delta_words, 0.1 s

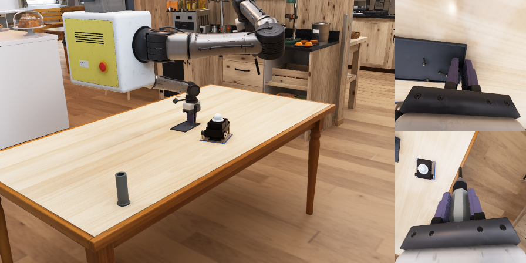R 225 244 1796, 25 91 34, 97 -24 -7, 30. L -51 713 2147, -4 100 3, 60 0 80, 11. Base. Camera 733, -1 34 94, 100 3 0

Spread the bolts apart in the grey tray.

R up 1 tipaway 0 close 30 L down 2 near 1 tipaway 0 close 3 B500500500
